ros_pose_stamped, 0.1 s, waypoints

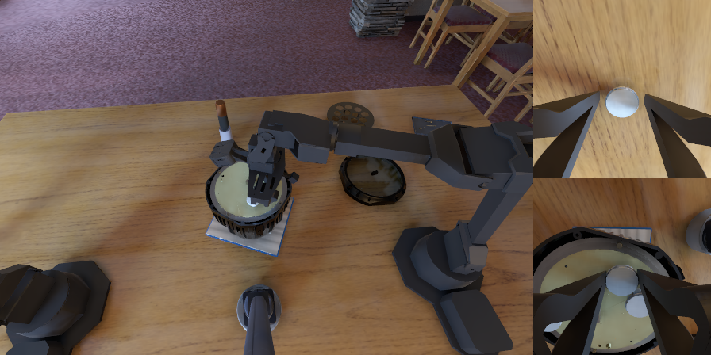R 210 -42 180, 0 1 -100, -95 32 1, 31. L 137 782 24, 1 0 -100, -97 26 -1, 46. Head -6 54. Camera -87 -8 659, 59 -6 -81, -10 -99 0
right_pose: {position: {x: 0.2099, y: -0.0419, z: 0.1801}, orientation: {x: -0.582, y: 0.813, z: 0.005, w: 0.001}}
right_gripper: {position: 0.0309}
left_pose: {position: {x: 0.1373, y: 0.7824, z: 0.0237}, orientation: {x: -0.610, y: 0.792, z: -0.003, w: 0.003}}
left_gripper: {position: 0.0459}
head: {pan: -0.104, tilt: 0.942}

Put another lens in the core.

right_pose: {position: {x: 0.2107, y: -0.0426, z: 0.1798}, orientation: {x: -0.583, y: 0.812, z: 0.003, w: -0.003}}
right_gripper: {position: 0.0292}
left_pose: {position: {x: 0.1373, y: 0.7824, z: 0.0217}, orientation: {x: -0.611, y: 0.792, z: 0.000, w: 0.004}}
left_gripper: {position: 0.0420}
head: {pan: -0.092, tilt: 0.942}
